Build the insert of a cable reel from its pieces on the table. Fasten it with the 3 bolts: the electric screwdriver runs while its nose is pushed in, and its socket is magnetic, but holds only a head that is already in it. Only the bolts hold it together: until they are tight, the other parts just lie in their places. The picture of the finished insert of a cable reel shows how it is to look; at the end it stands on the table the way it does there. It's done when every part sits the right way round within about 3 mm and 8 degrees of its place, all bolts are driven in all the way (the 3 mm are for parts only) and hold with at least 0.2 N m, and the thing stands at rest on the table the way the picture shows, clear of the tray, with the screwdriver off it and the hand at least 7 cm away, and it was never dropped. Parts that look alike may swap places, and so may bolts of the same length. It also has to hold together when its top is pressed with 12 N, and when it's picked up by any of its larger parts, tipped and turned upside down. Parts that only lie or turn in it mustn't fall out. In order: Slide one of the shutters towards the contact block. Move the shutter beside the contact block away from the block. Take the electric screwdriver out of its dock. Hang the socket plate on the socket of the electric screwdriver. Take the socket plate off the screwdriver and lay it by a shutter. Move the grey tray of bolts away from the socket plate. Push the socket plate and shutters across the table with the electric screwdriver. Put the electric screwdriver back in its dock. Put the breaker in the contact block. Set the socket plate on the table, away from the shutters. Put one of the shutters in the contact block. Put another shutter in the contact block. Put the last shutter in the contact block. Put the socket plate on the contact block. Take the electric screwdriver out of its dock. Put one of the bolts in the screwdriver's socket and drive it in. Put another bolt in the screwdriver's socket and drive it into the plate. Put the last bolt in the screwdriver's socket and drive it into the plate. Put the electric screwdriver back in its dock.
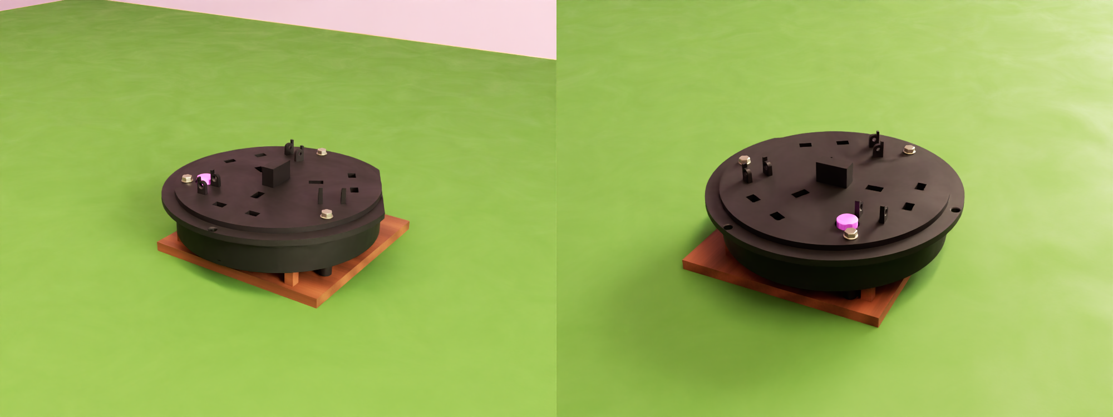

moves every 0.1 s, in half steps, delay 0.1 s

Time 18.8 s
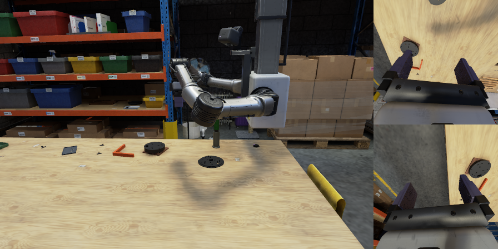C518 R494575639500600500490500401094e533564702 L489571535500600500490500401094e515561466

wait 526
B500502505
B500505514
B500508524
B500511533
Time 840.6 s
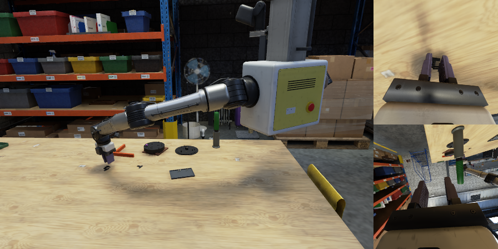C518 R586611613409542498502500400038e701555609 L393645533508599511580500440016e450570482

L495518495
L495518497
L497514497
L498510499e498498506
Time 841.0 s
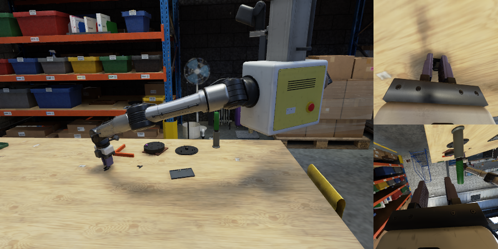C518 R586611613409542498502500400038e701555609 L392649532508599511580500440016e450572484

L499506502500500500503
hold
L500500500
hold
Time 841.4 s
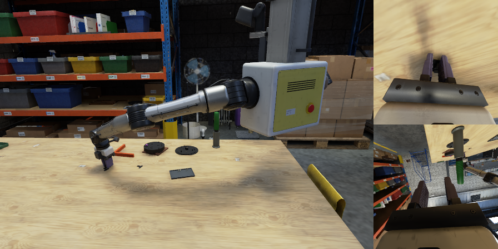C518 R586611613409542498502500400038e701555609 L392650532508599511580500441016e450572485

L500500500500500500497
L500500500500500500497
hold
hold
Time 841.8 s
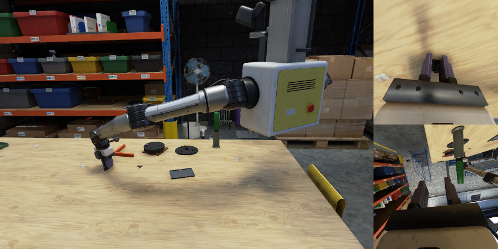C518 R586611613409542498502500400038e701555609 L392650532508599511580500440017e450572485

L500500500500500500497
hold
hold
L500500500500500500497
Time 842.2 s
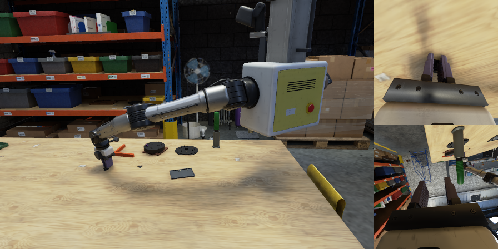C518 R586611613409542498502500400038e701555609 L392650532508599511580500440014e450572485

hold
L500500500500500500497
hold
hold
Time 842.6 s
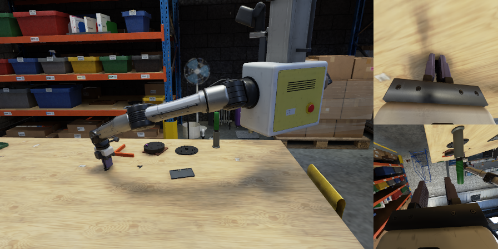C518 R586611613409542498502500400038e701555609 L392650532508599511580500440009e450572485

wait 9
L502500501
L503500503
L505500505
L506500508
L509500513
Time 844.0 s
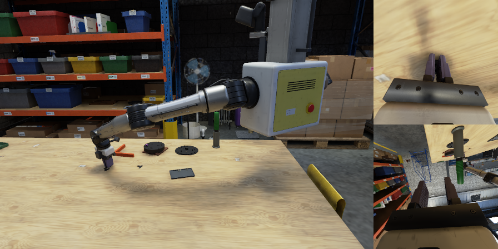C518 R586611613409542498502500400038e701555609 L393650533508599511580500440009e450571485

L514500516
L517500523
L520498526
L519498528
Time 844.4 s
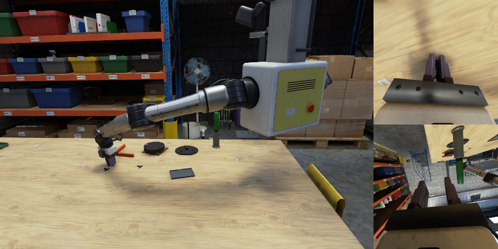C518 R586611613409542498502500400038e701555609 L396650538508599511580500440009e450571485

L517500523
L512502518
L510502511500500500508
L505500505
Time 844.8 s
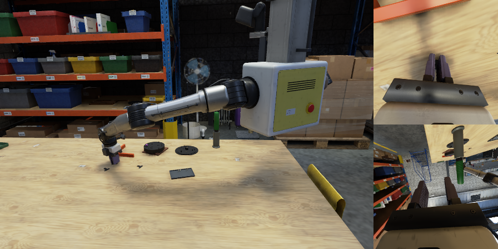C518 R586611613409542498502500400038e701555609 L399650542508599511580500440009e450571486

hold
hold
hold
L500498500
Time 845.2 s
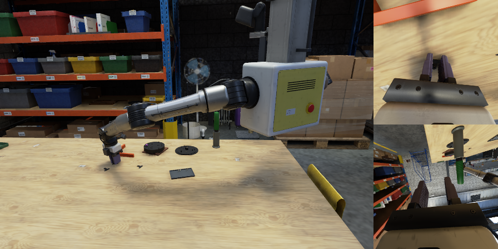C518 R586611613409542498502500400038e701555609 L399650542508599511580500441017e450571486

L500494500
L499488498497500503500
L495484495493500504500
L492482492488500507500
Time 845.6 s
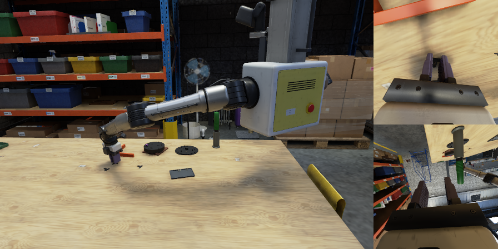C518 R586611613409542498502500400038e701555609 L399648541507599509580500441017e449569485

L487480486484500512500
L484480481481500516500
L485482479479500515500
L490488485482500512500
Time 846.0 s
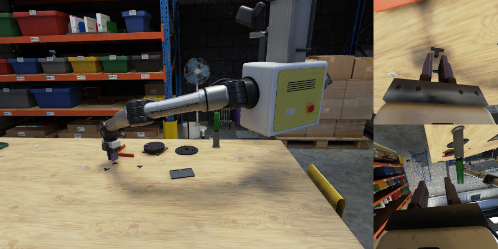C518 R586611613409542498502500400038e701555609 L396644538496600496580500440017e449566485

L494492490488500507500
L497498495495500505500
hold
hold
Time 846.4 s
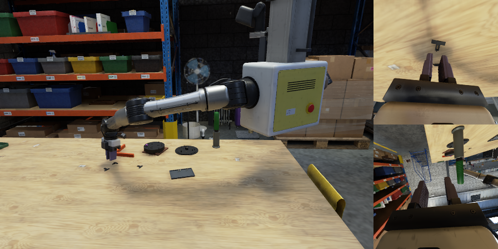C518 R586611613409542498502500400038e701555609 L395643537493599490580500441017e449566485

hold
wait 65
L500502500
L500508500
L500516500
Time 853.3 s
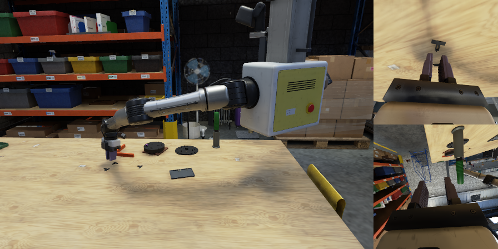C518 R586611613409542498502500400038e701555609 L395644537493599490580500441017e449566485

L501522498500498500500
L501524498
L502524501
L501520502
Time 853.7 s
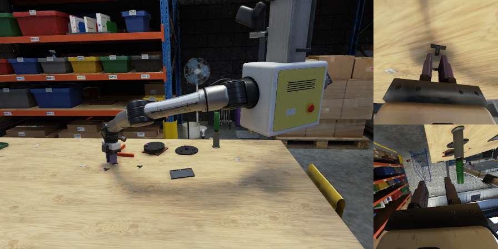C518 R586611613409542498502500400038e701555609 L395648536493599490581500441017e449568487

L500514500
L500508500
hold
hold
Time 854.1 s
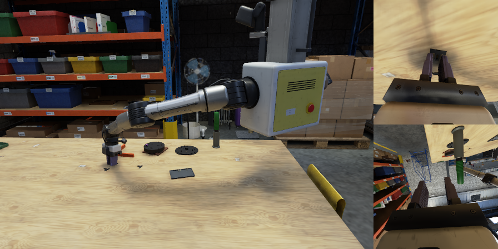C518 R586611613409542498502500400038e701555609 L395651537493599490581500441017e449570488

L501500498500500500497
L501500498500500500497
hold
hold
L499498502500500500497
